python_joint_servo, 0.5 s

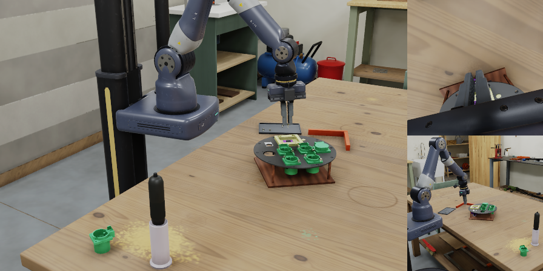R joints 3 33 103 -2 39 61, 465 -26 100, 8 -3 -100, 89 46 6, 6. Torso joints 467. Base. Camera 808 -1482 652, -37 85 -38, 92 39 -2
arm.servo_j([0.053, 0.574, 1.792, -0.036, 0.688, 1.069])
arm.gripper.move(0.006)
torso.move(0.467)
base.move(0.000, 0.000, 0.000)

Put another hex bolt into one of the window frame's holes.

arm.servo_j([0.006, 0.602, 1.783, -0.500, 0.623, 1.434])
arm.gripper.move(0.004)
